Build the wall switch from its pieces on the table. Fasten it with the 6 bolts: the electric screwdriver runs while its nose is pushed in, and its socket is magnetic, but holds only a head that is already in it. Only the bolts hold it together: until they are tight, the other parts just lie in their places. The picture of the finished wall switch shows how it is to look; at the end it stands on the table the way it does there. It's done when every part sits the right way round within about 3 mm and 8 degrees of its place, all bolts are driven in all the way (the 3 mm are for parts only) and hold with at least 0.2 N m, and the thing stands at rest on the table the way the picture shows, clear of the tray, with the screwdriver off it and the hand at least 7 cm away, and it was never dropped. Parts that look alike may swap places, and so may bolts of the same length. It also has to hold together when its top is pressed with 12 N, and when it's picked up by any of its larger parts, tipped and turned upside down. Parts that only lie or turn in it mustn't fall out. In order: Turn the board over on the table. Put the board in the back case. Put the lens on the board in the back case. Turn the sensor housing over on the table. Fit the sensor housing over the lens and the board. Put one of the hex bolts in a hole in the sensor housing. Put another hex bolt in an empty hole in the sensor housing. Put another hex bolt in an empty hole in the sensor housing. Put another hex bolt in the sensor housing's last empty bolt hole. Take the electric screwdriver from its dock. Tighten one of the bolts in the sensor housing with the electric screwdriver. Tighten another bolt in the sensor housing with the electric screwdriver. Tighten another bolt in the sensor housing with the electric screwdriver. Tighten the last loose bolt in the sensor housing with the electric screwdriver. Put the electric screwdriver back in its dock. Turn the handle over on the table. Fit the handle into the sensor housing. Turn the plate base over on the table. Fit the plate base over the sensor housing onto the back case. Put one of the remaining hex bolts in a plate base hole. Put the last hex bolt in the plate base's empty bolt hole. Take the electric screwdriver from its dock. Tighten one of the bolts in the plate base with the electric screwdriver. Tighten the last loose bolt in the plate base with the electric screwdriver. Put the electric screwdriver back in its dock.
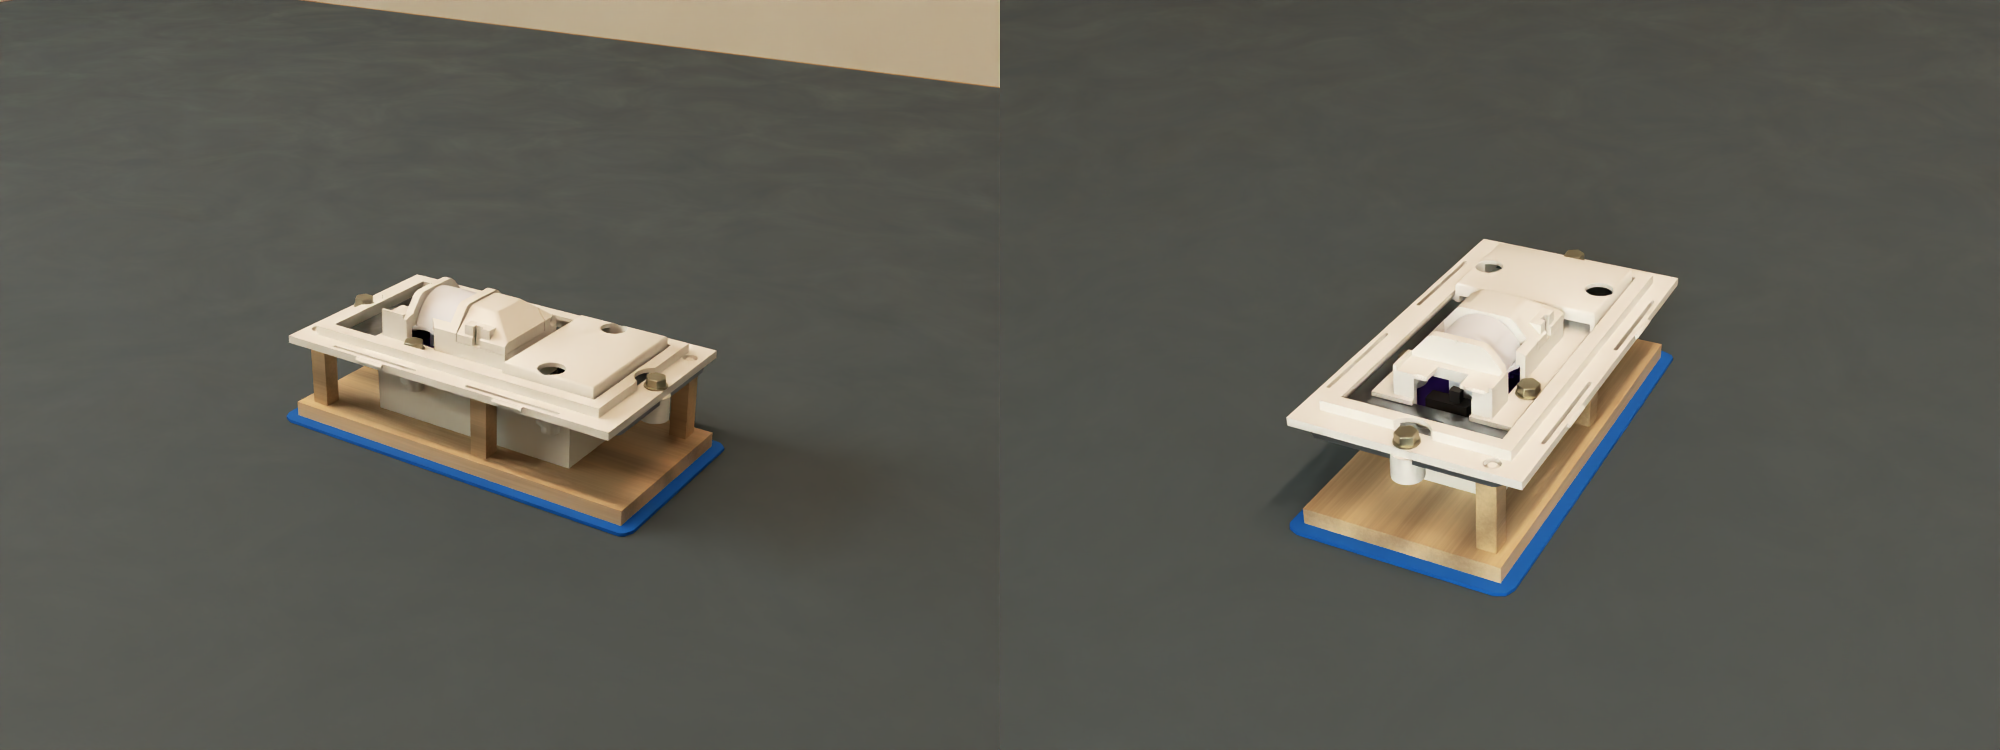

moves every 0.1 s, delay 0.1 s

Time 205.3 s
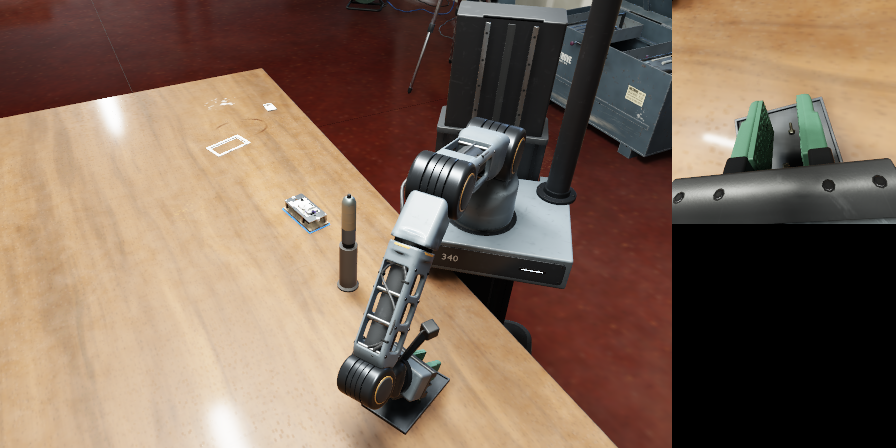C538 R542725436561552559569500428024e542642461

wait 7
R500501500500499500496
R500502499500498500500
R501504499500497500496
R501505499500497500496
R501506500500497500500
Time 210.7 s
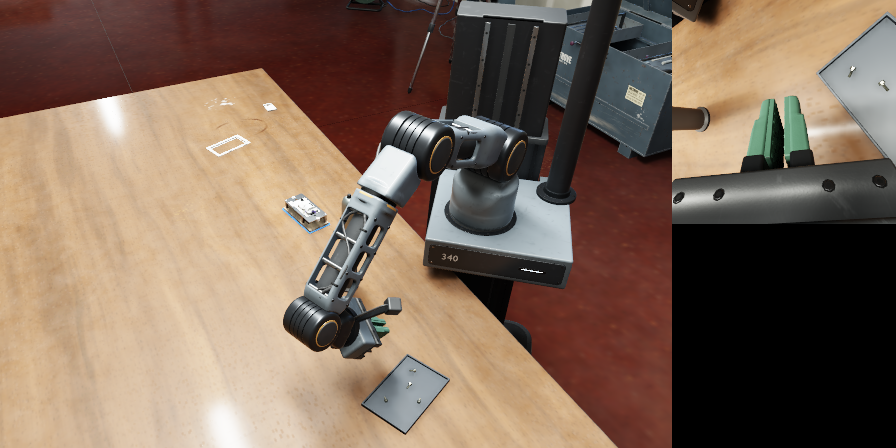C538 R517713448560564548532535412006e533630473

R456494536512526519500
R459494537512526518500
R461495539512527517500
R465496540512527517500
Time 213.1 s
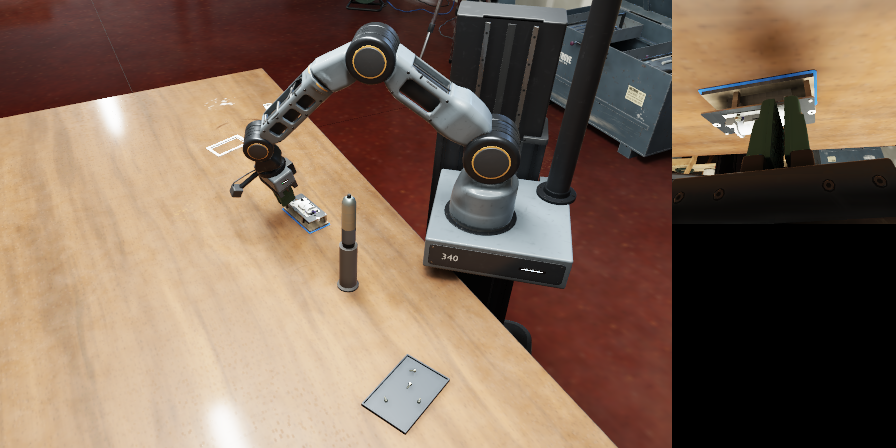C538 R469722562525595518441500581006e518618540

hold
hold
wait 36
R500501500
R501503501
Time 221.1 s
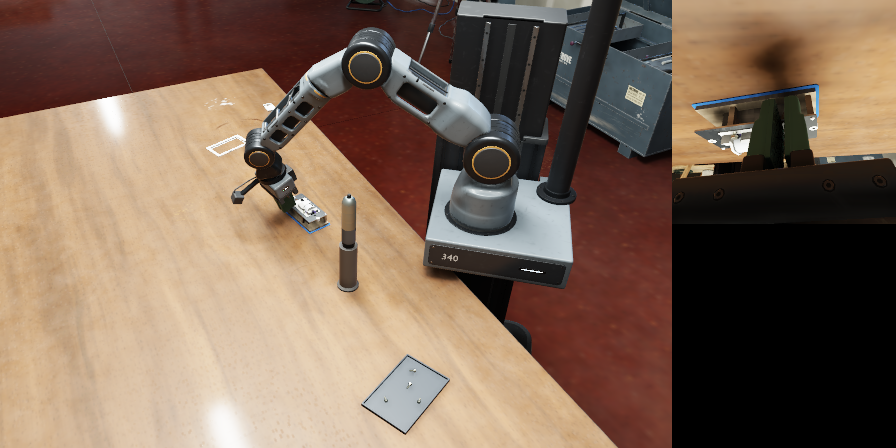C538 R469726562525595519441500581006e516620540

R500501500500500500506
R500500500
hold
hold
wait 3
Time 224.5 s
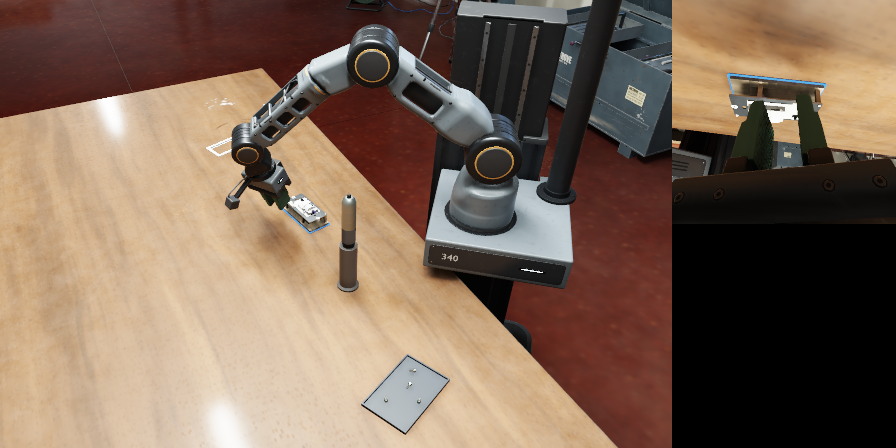C538 R465716548528593524416512553024e518616533

R491503442494458485500
R495502443494458484500
R498501444495459483500
R502501444495460483500
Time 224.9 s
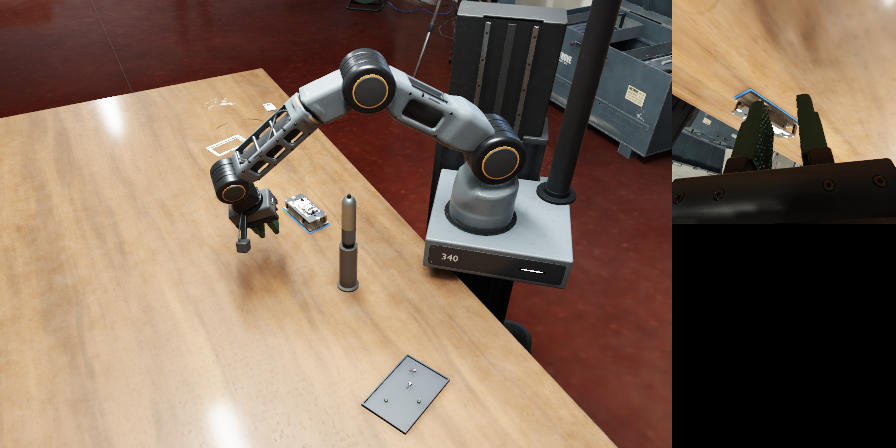C538 R462717523532588535407536493024e514622518

R506502445495462483500
R509502445495462482500
R510501445496462481500
R514501445496463481500
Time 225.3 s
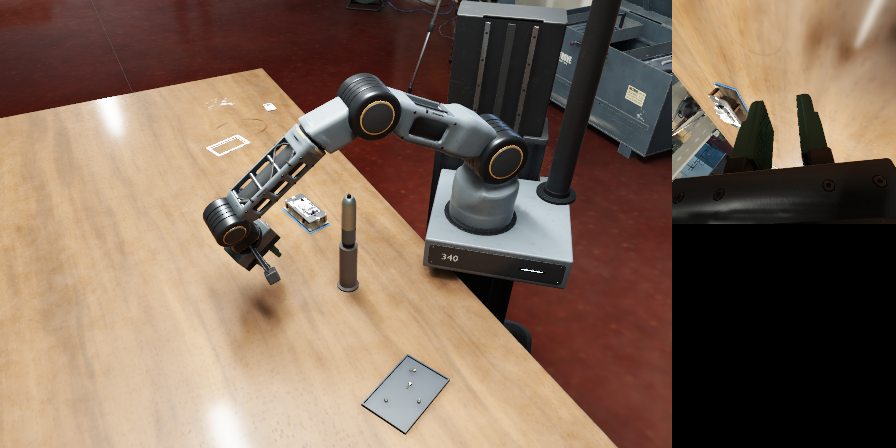C538 R464717500531583547438555444024e514628503

R518501445497463480500
R520500446498464479500
R522500446498465479500
R526500448499466479500
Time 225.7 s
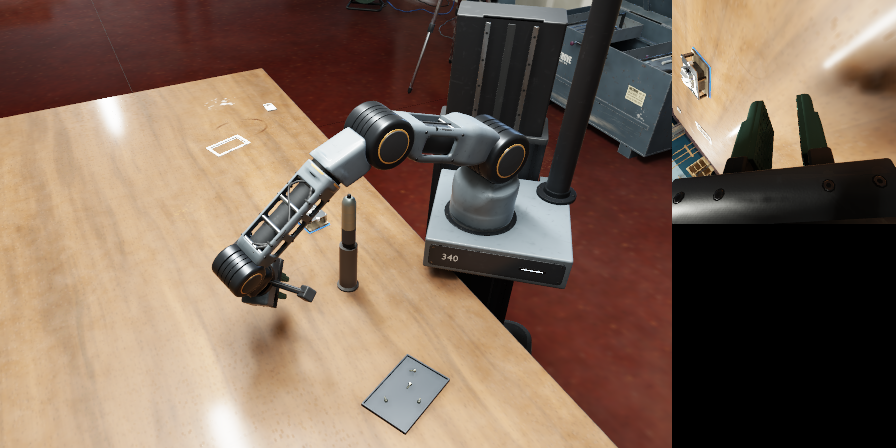C538 R473717473525575561501563422024e520636484

R530500450500466479500
R531501454501467478500
R533501455502467477500
R535501457503468477500
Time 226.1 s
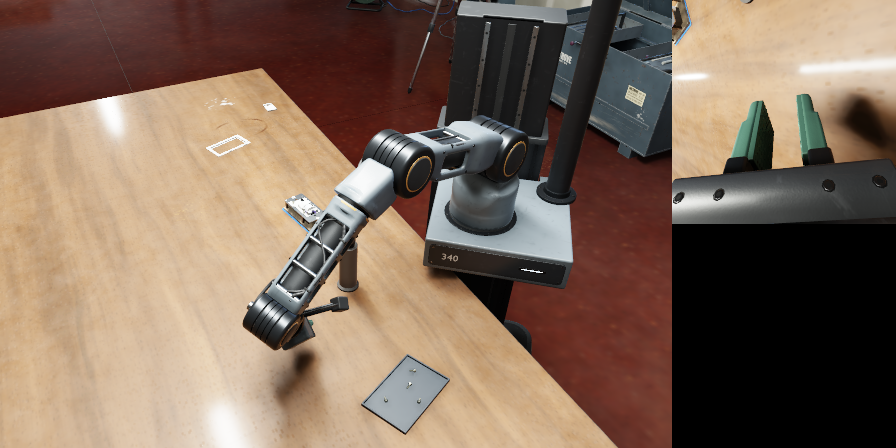C538 R484717455516569571550556434024e526640474

R538500459503469477500
R540499461504470477500
R542499462505471477500
R544499464506471477500
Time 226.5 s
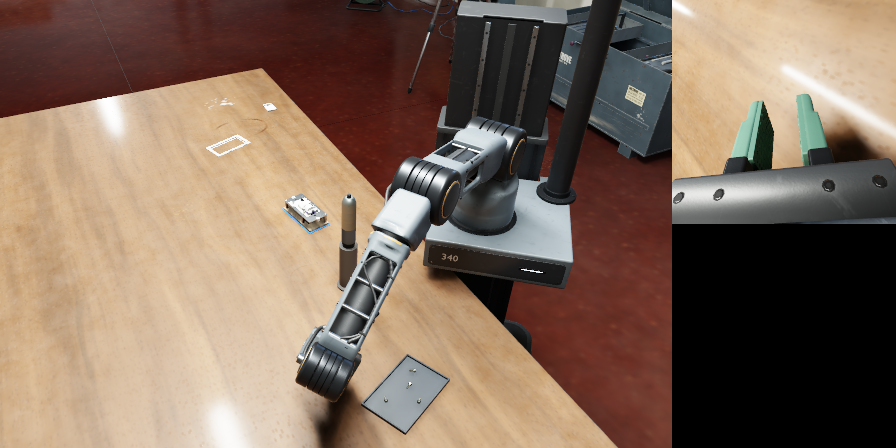C538 R500717438504561579589534469024e537646463

R545500467507472477500
R541506474507476480500
R533514481506482485500
R520518490504490491500
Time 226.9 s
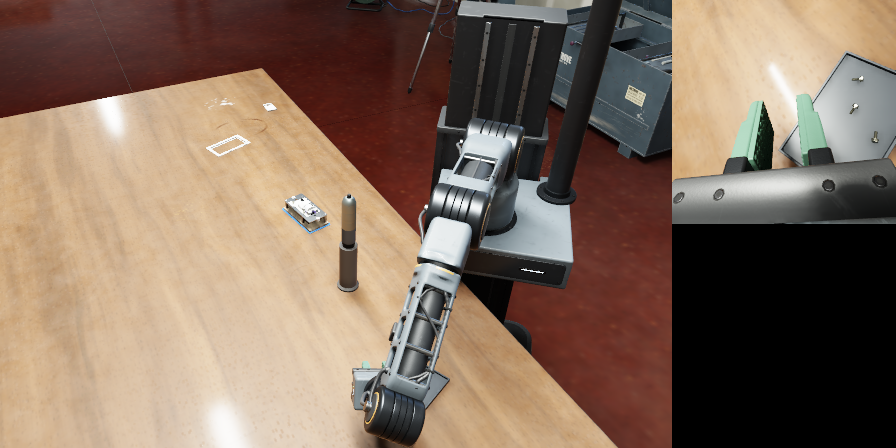C538 R518718425491553584600506508024e550653455

R507518497
R500513500
R499505500500500500500
hold
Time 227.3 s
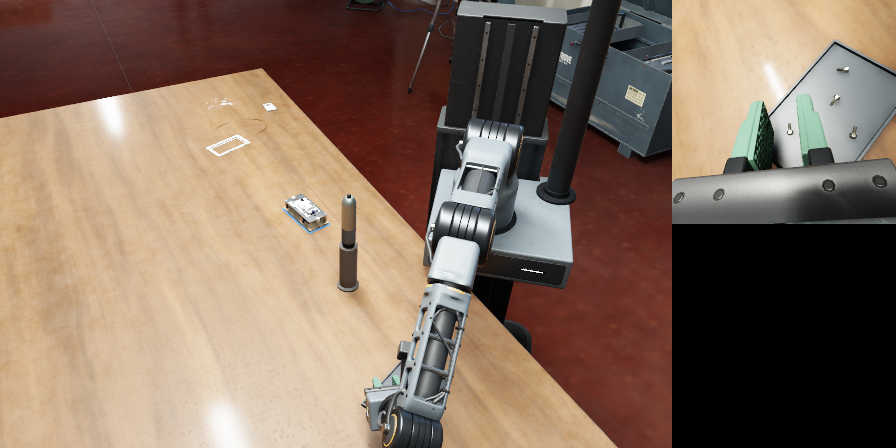C538 R521724423489551585599500513024e553661452

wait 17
R500500500500500500496
R500502500
R501504500499499500496
R501505500
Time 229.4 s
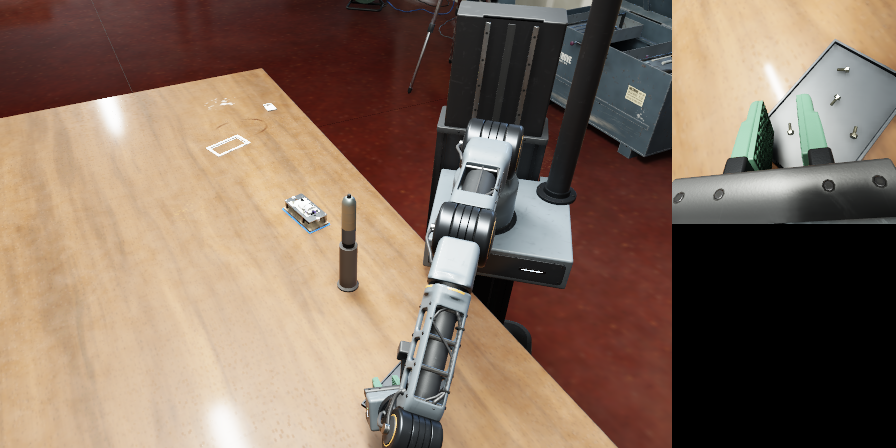C538 R521725423488551585599500513024e553661452

R501505500499498500496
R500505500500499500496
R500505500
R500505500500500500496
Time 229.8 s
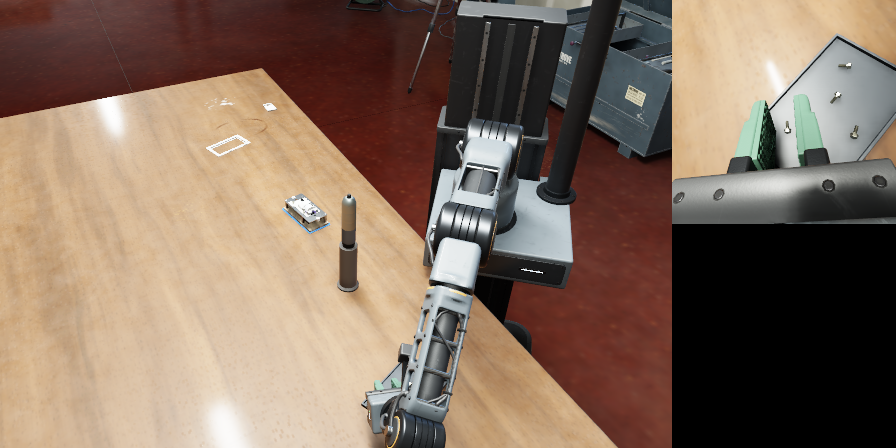C538 R522727423487552584599500515020e553661452

R500504500
hold
R500502500
R500502500
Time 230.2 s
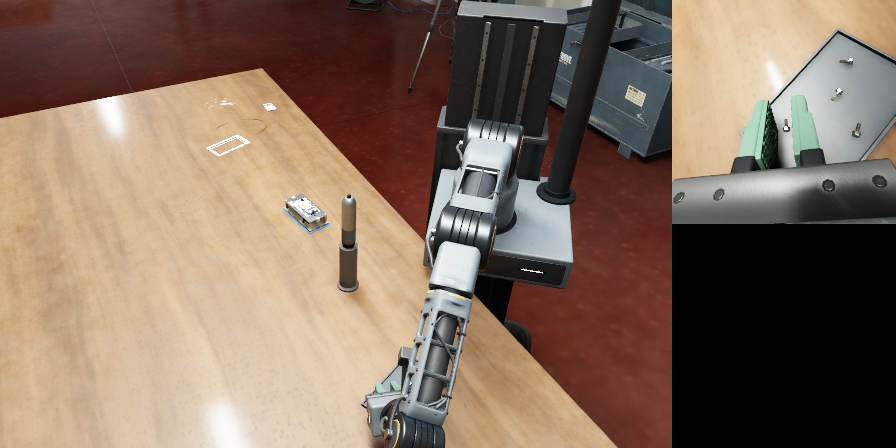C538 R522728423487552584599500515016e553663452

R500502500500500500503
R500500500
R500500500500500500495
hold
hold
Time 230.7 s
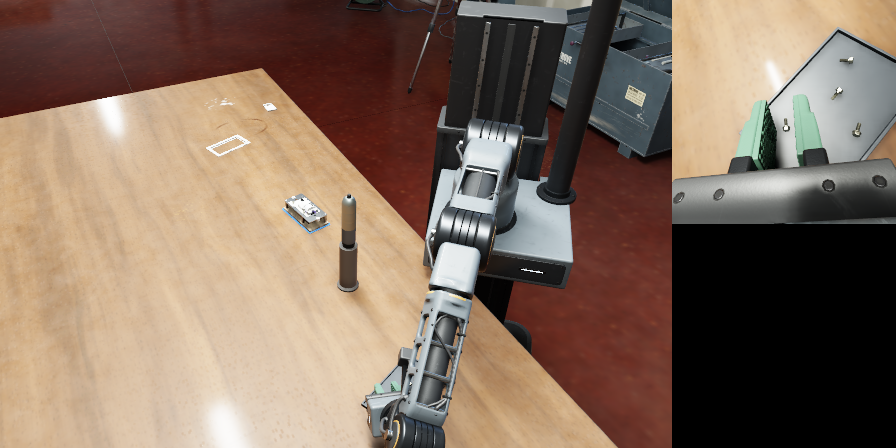C538 R522729423487552584599500515019e553664452

R500500500500500500505
hold
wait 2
R500499501
R500499501500500500496
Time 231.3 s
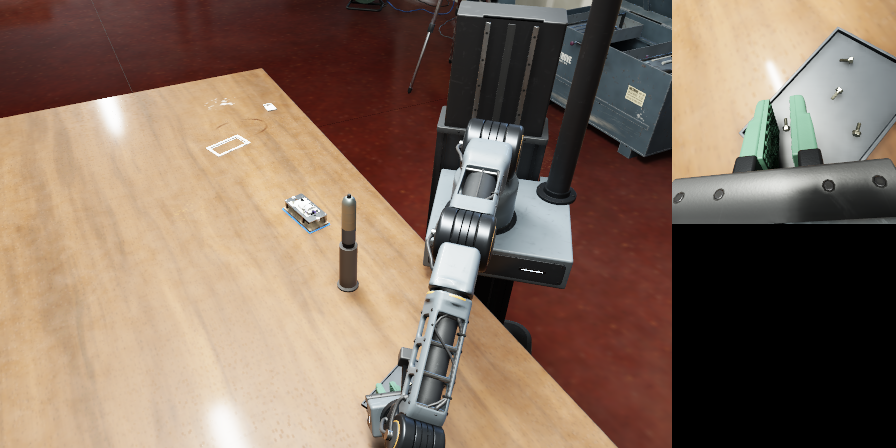C538 R522729423487552584599500515014e553663452

hold
R500500500500500500496
R500500500500500500497
hold
hold
